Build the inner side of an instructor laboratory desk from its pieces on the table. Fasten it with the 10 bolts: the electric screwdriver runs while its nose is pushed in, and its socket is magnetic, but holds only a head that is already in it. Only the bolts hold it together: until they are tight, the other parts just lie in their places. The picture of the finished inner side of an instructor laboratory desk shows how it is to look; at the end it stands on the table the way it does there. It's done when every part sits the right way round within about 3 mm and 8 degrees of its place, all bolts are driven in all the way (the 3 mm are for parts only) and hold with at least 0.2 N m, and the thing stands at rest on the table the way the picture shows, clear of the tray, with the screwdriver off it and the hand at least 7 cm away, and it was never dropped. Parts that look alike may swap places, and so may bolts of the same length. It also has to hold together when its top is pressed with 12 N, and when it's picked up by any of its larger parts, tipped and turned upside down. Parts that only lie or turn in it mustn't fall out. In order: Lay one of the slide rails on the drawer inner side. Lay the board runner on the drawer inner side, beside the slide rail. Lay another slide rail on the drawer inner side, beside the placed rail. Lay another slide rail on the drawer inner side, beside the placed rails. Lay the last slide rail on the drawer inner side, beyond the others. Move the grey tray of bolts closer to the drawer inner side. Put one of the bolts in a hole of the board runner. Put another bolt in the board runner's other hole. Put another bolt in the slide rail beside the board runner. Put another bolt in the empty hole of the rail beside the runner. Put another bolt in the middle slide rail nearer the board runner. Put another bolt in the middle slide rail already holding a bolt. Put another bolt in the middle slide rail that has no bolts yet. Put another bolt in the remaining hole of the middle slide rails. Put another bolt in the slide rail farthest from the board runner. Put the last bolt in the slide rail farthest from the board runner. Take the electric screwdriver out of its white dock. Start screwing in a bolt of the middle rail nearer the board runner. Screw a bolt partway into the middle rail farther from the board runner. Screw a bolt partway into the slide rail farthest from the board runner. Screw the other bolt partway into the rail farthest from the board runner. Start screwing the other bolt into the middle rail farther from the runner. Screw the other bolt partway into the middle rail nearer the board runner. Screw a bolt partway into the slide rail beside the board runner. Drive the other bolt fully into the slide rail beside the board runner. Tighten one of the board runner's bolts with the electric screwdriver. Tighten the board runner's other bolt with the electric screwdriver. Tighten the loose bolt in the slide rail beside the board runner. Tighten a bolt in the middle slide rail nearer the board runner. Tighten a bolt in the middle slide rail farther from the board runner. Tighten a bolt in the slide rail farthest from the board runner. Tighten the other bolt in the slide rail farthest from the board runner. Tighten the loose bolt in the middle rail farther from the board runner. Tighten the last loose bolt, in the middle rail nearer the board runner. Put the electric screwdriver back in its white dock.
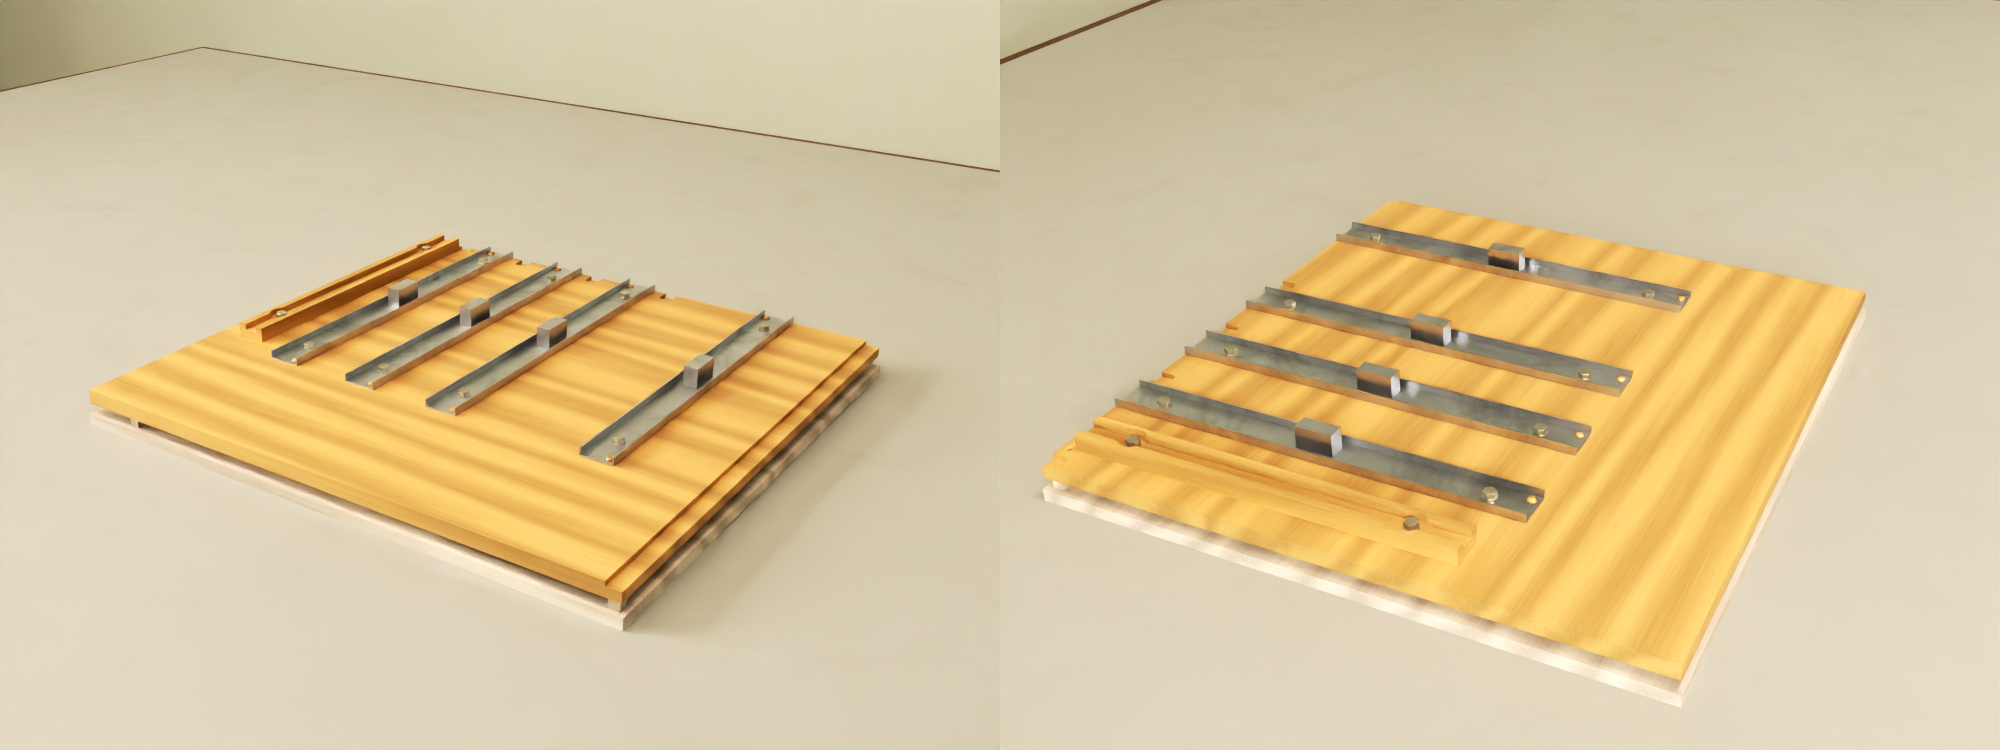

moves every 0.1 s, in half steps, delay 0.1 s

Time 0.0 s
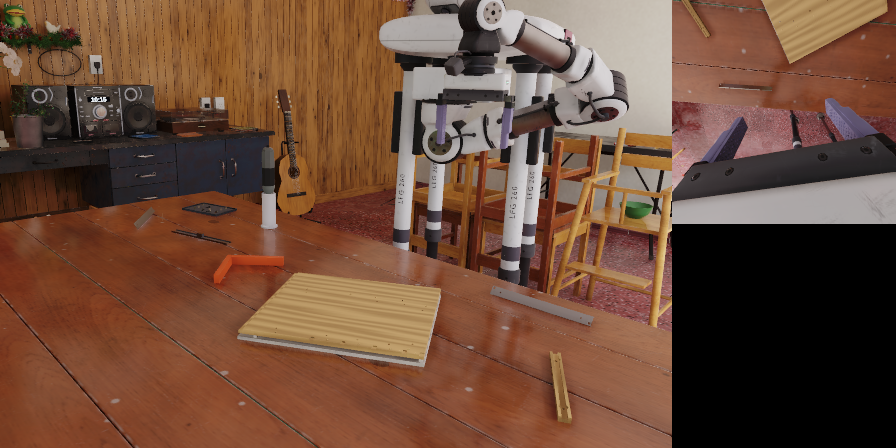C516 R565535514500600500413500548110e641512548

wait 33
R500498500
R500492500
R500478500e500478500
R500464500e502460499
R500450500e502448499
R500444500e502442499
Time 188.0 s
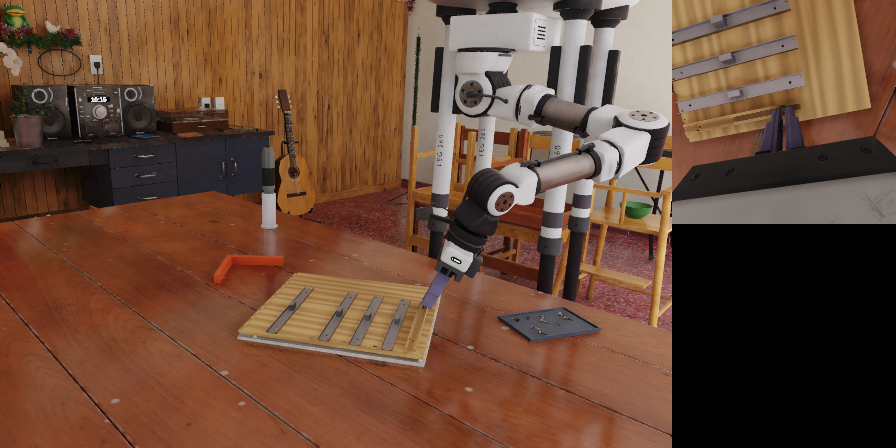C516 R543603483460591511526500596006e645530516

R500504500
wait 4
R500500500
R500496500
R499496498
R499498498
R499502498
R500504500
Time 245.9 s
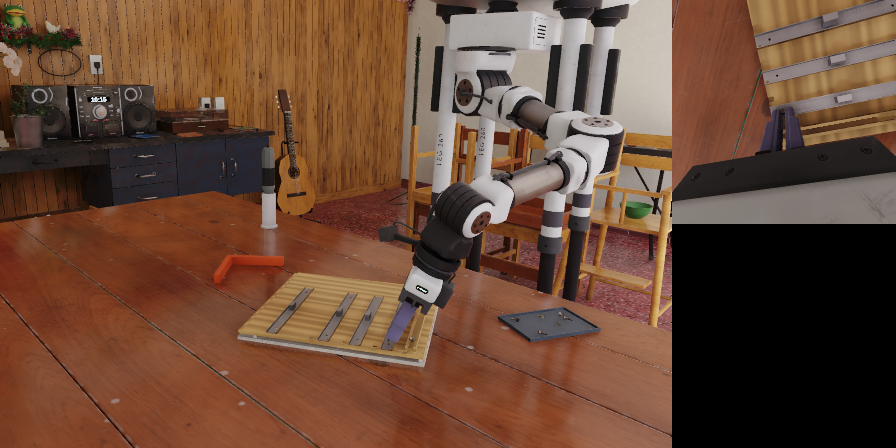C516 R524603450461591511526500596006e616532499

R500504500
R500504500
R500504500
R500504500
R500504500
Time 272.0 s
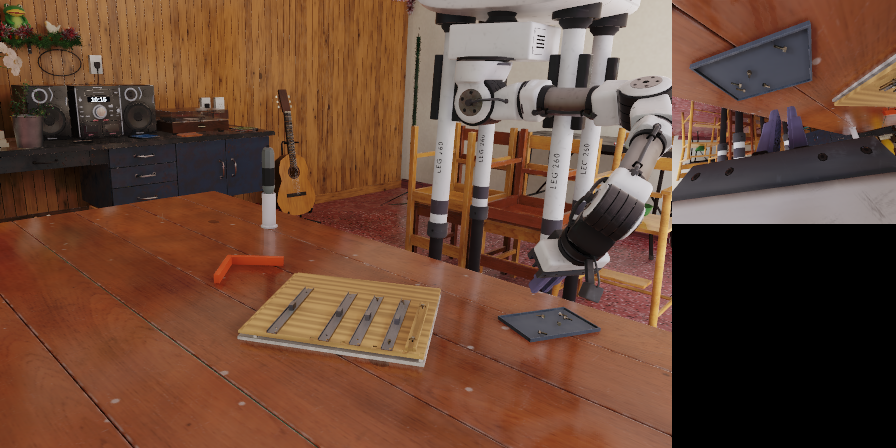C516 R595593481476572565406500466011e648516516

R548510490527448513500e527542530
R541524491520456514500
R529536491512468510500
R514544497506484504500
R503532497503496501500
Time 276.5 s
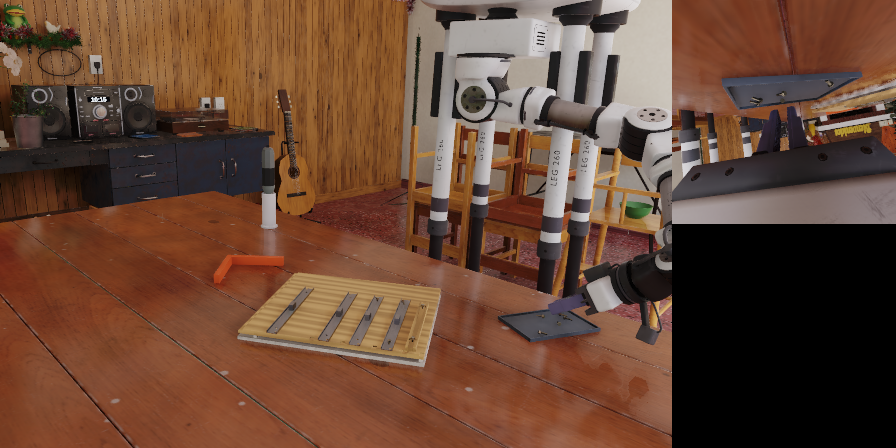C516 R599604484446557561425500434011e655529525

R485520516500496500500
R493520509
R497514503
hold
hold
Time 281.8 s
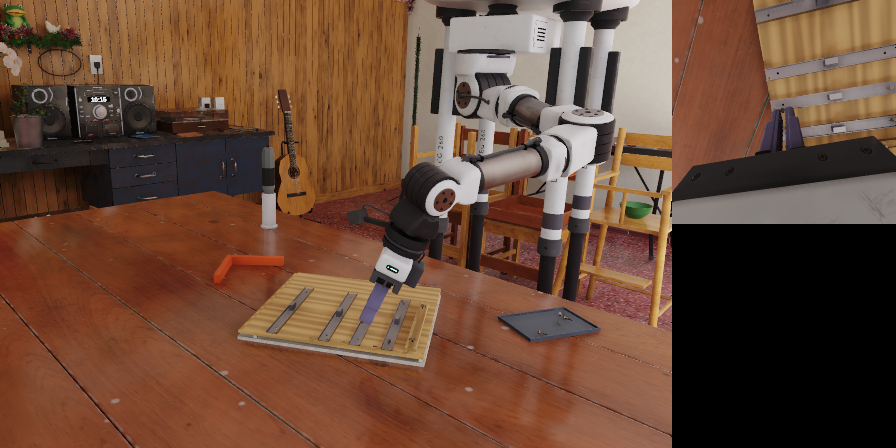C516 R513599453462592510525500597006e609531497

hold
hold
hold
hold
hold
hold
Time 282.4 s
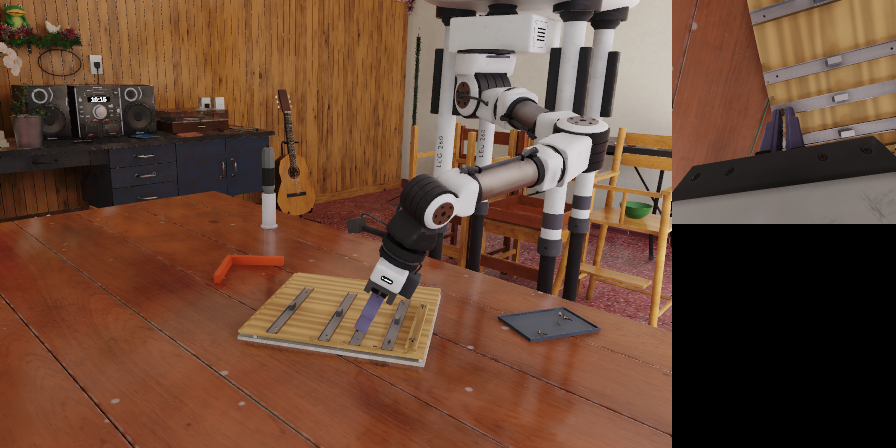C516 R512600453461592511527500596006e609531497

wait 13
R499506498
R499512498
R498514501
R498510501
R500506500
R500506500
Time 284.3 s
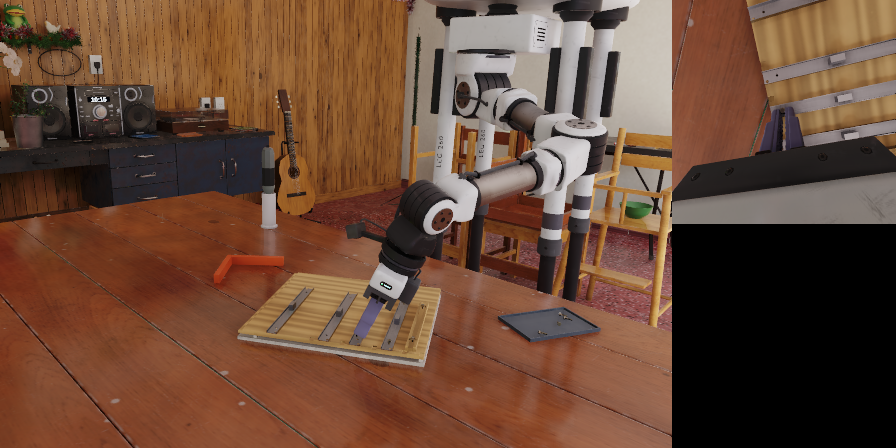C516 R512603453461591511527500596006e608533497

R500506500
R500504500
R500504500
hold
hold
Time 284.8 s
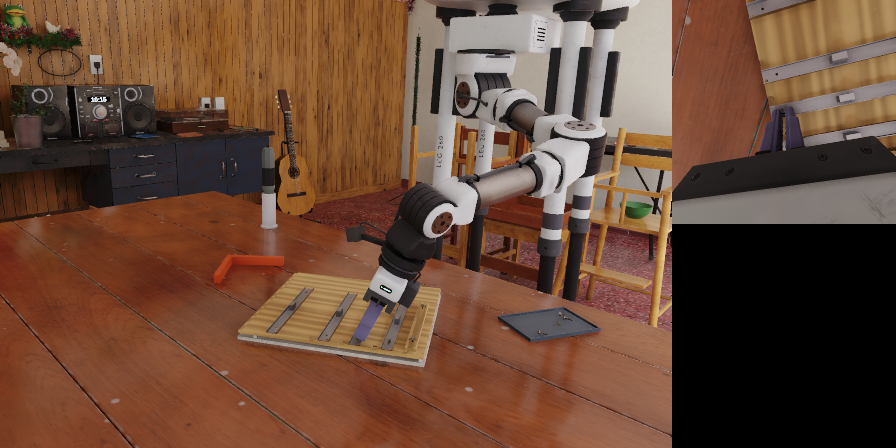C516 R512604453461591511527500596006e608534497

hold
hold
hold
hold
hold
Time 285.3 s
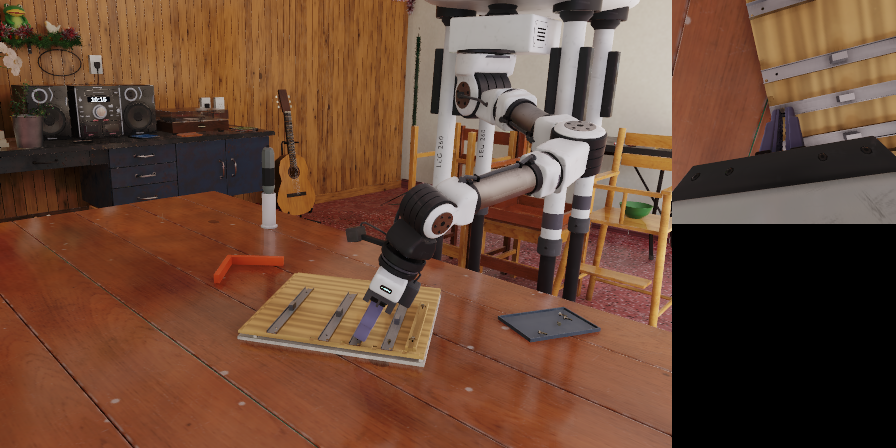C516 R512604453461591511527500596006e608534497

hold
R500504500
hold
hold
hold
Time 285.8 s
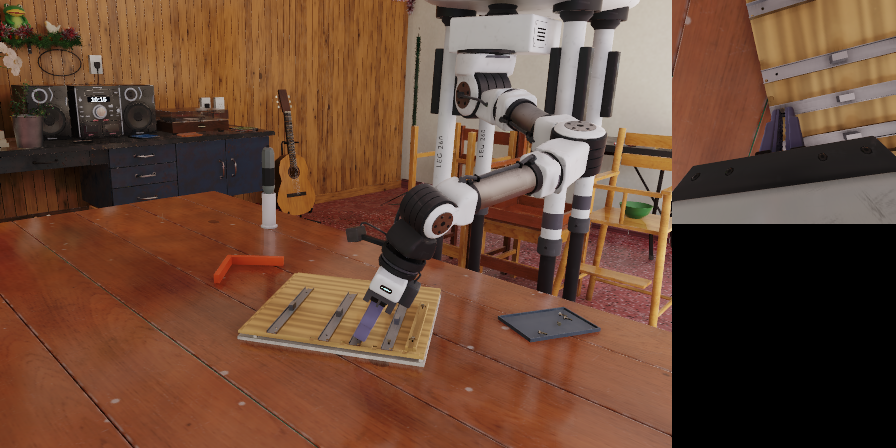C516 R512604453461591511527500596006e608534497

hold
hold
hold
hold
hold
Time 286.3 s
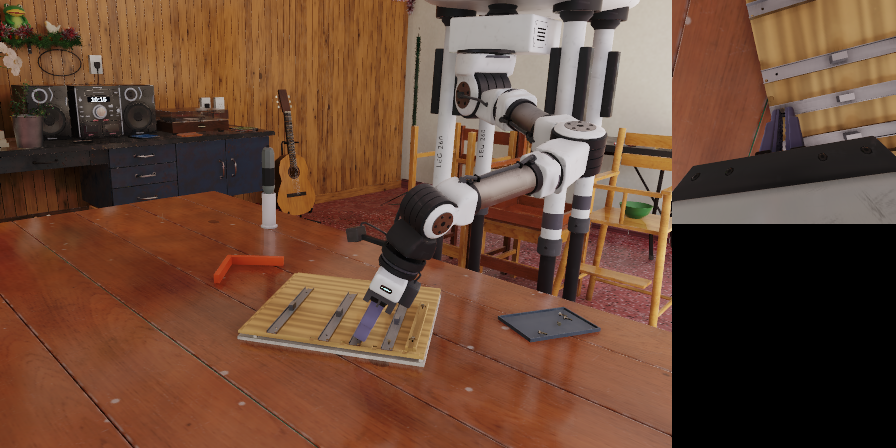C516 R512604453461591511527500596006e608534497

hold
R500500500
R500496500
hold
R502498499
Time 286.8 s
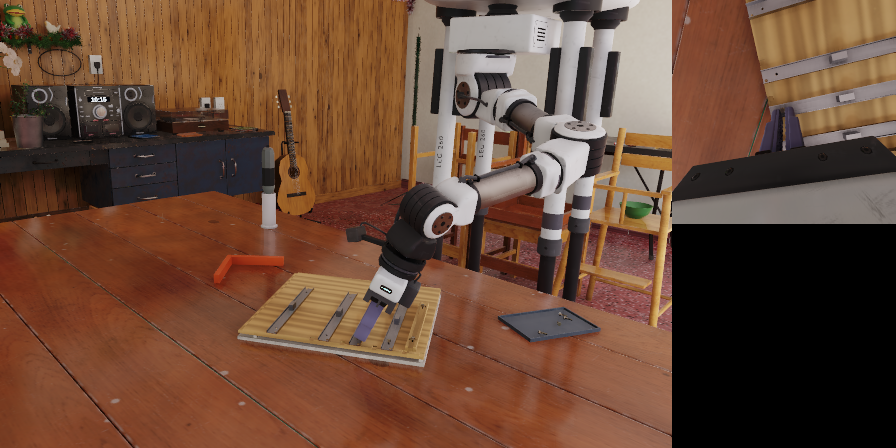C516 R512604453461591511527500596006e608533497

R503502501
hold
R500504500
R500504500
hold
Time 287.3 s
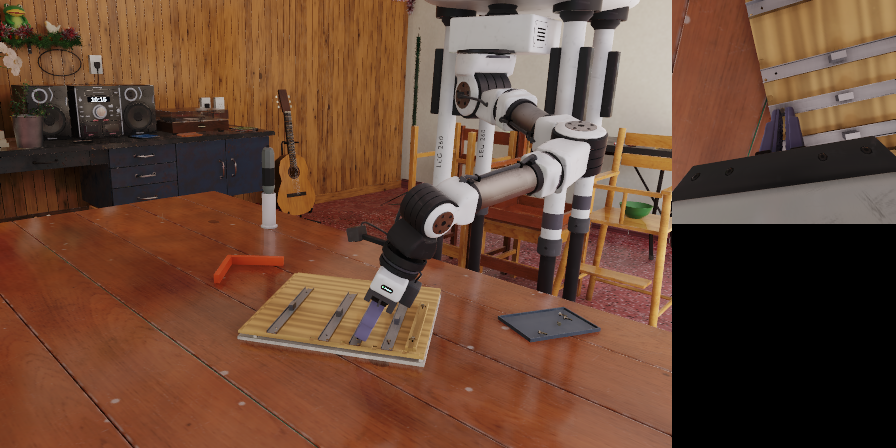C516 R512604453461591511527500596006e608534497

hold
hold
hold
hold
hold
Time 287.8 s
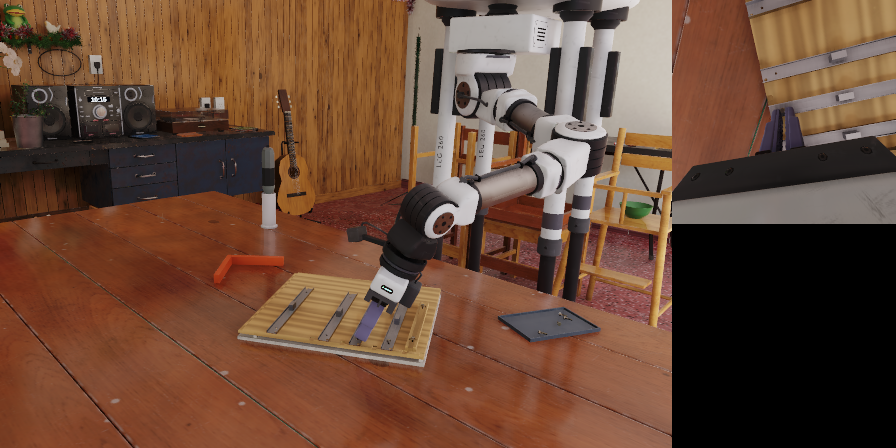C516 R512604453461591511527500596006e608534497

hold
R498500501
R498498501
R498496501
hold
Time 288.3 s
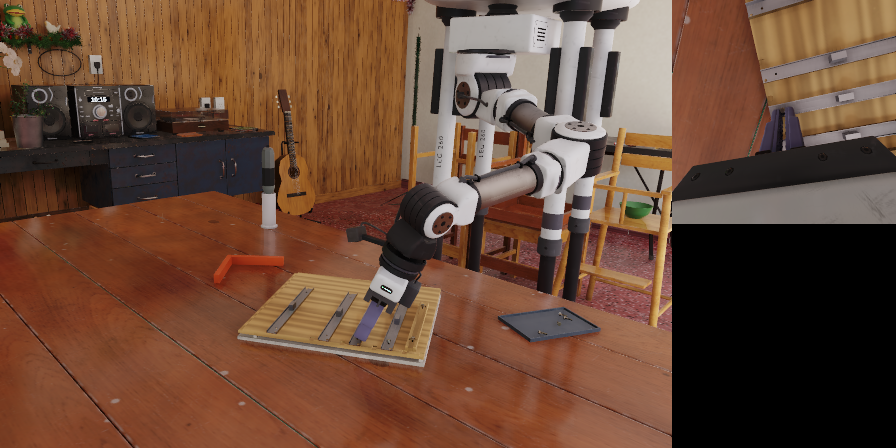C516 R512604453461591511527500596006e608534497

R500500500
R500504500
R500506500
hold
hold
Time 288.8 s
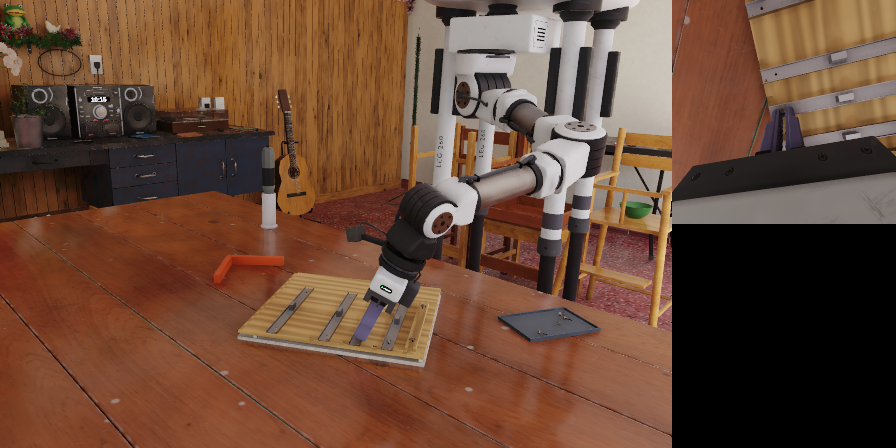C516 R512604453461592511527500596006e608534497

hold
R498504501
hold
hold
hold
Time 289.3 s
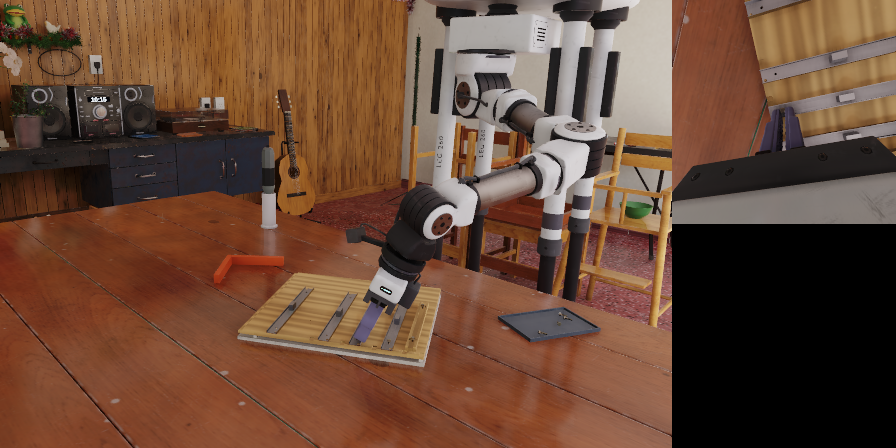C516 R512604453461592511527500596006e608534497

hold
hold
hold
hold
hold
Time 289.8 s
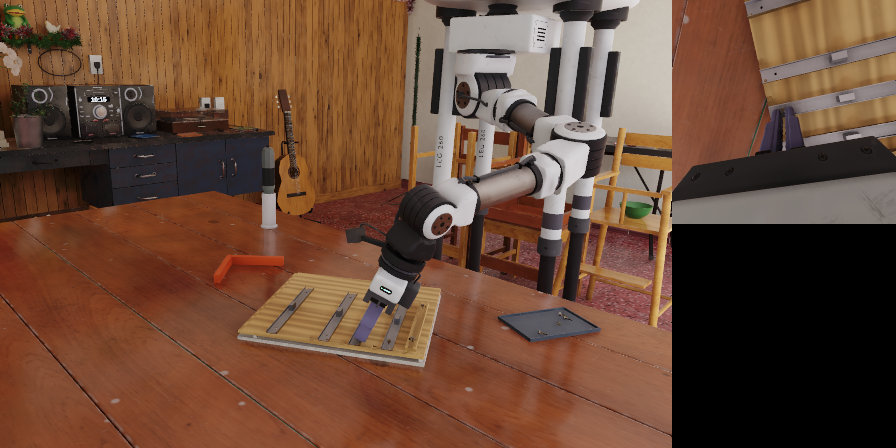C516 R512604453461592511527500596006e608534497

hold
hold
hold
hold
R502500499
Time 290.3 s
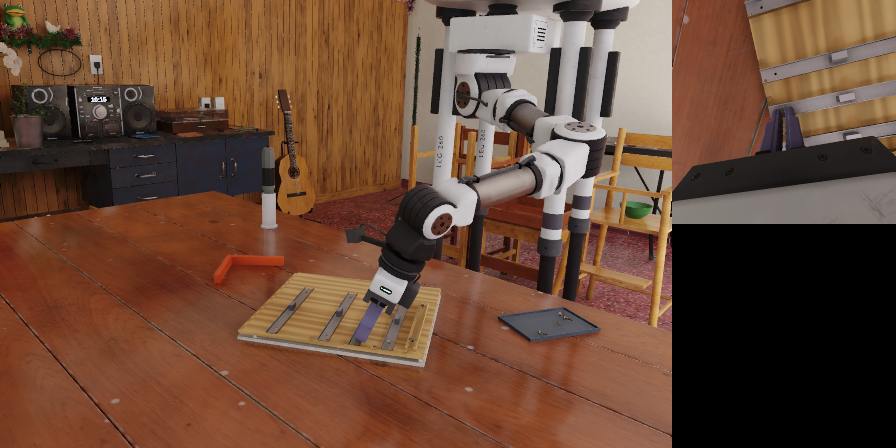C516 R512604453461592511527500596006e608534497

hold
hold
hold
hold
hold
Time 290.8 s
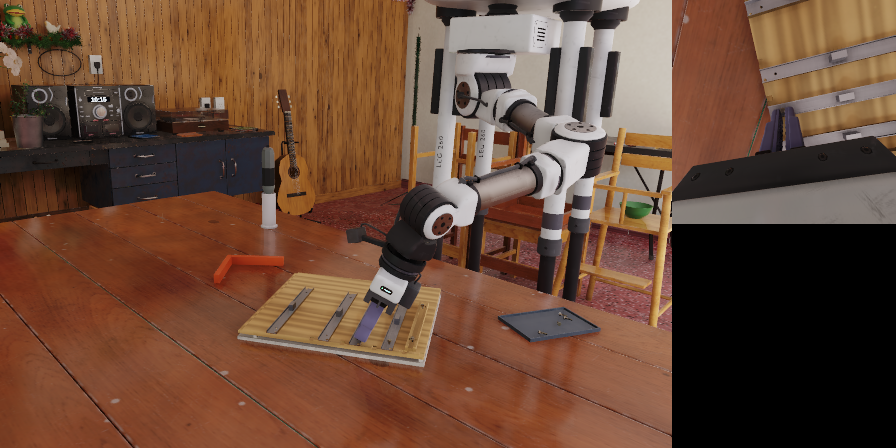C516 R512604453461592511527500596006e608534497

R500500500500500500505
hold
hold
hold
hold
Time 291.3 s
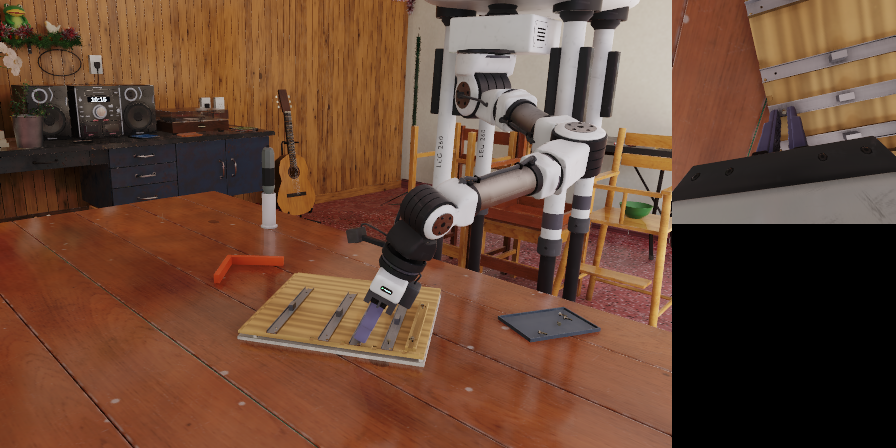C516 R512604453461591511527500596011e608534497

hold
hold
hold
hold
hold
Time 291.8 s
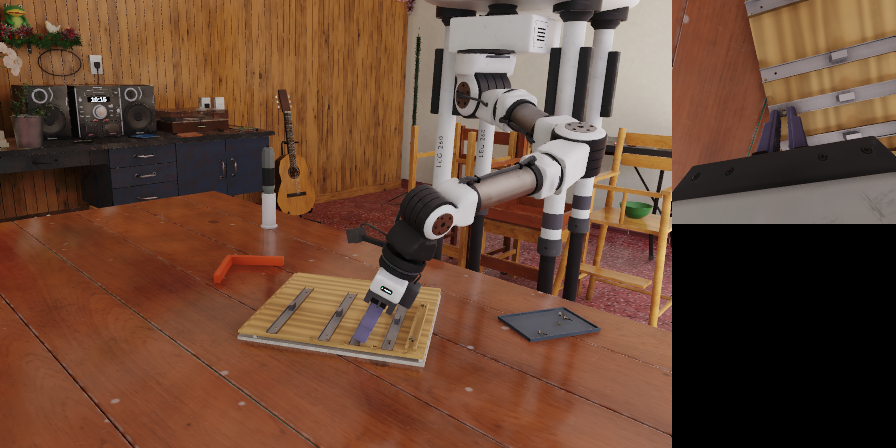C516 R512604453461591511527500596011e608534497

hold
hold
hold
hold
hold
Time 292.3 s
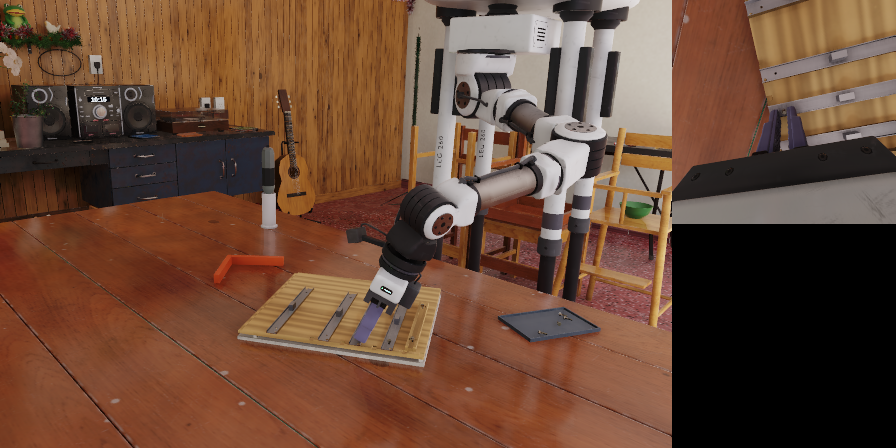C516 R512604453461592511527500596011e608534497

hold
hold
hold
hold
hold
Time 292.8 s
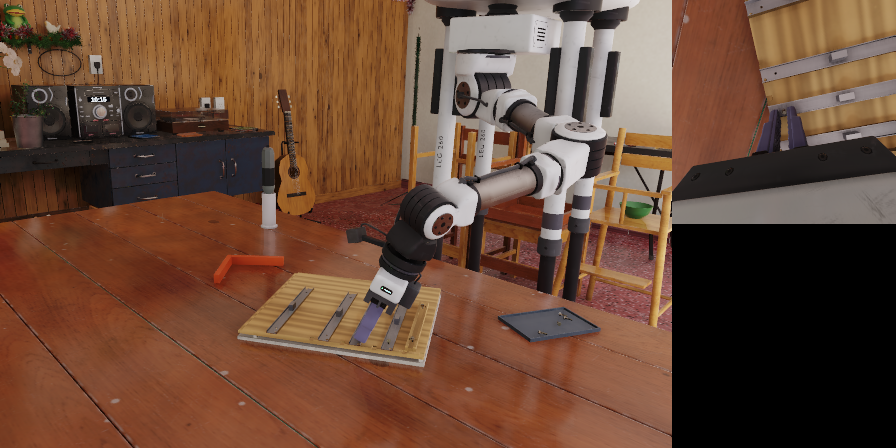C516 R512604453461592511527500596011e608534497

hold
hold
hold
hold
hold
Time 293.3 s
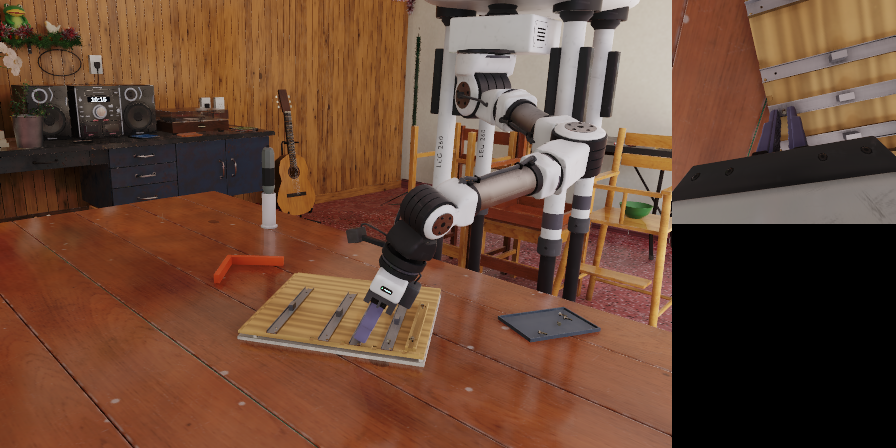C516 R512604453461591511527500596011e608534497

hold
hold
hold
hold
hold
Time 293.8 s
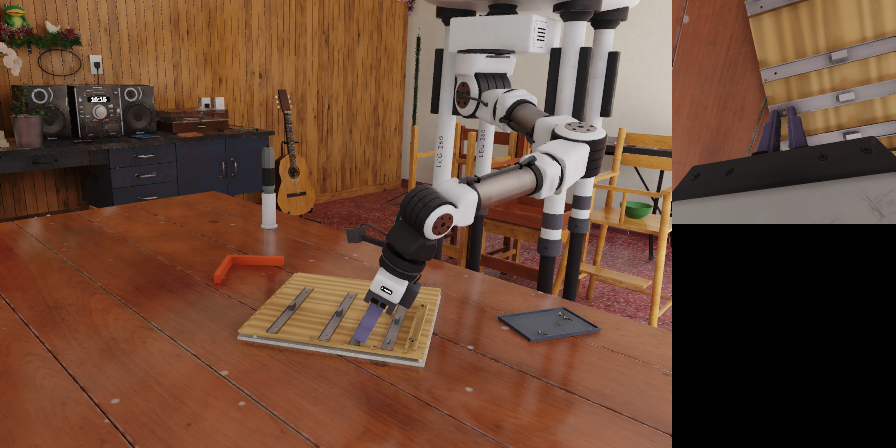C516 R512604453461592511527500596011e608534497

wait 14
R501496502
R504480500499498498500
R513460501499494496500e516466498
R542454503495478482500
R573462506497462469500
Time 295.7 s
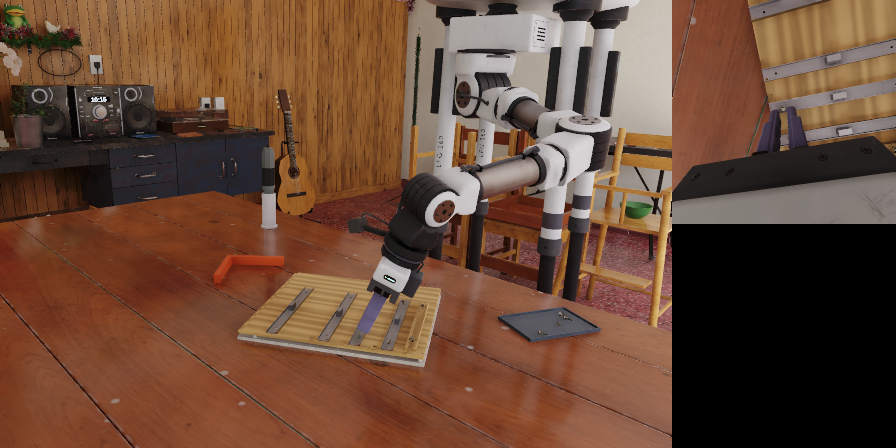C516 R516598454465594507520500598011e612527497

R593478509498454460500
R602492510501450457500e520432503
R605500511504448455500
R607500511509448456500
R605502516515448456500e495468498
